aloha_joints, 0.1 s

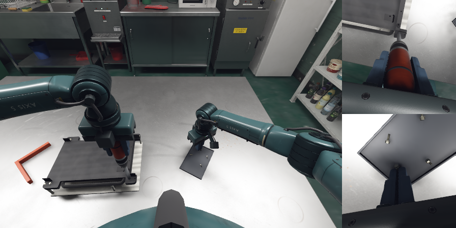R joints 58 19 -81 62 -116 73 -167, 531 -123 778, 3 1 -100, -53 85 -1, 2. L joints 80 44 -82 124 -96 95 80, 362 142 1003, 1 0 -100, 3 -100 0, 34. Torso joints 450. Base. Head 0 44. Camera 111 0 1382, 72 0 -69, 0 -100 0
[1.399, 0.775, -1.430, 2.158, -1.667, 1.655, 1.401, 0.31, 1.020, 0.337, -1.409, 1.089, -2.033, 1.279, -2.920, 0.02, 0.450, 0.000, 0.000, 0.000, 0.001, 0.767]

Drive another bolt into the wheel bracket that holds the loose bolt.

[1.393, 0.774, -1.435, 2.154, -1.672, 1.650, 1.398, 0.22, 1.039, 0.364, -1.385, 1.141, -1.991, 1.325, -2.892, 0.04, 0.450, 0.000, 0.000, 0.000, 0.001, 0.766]
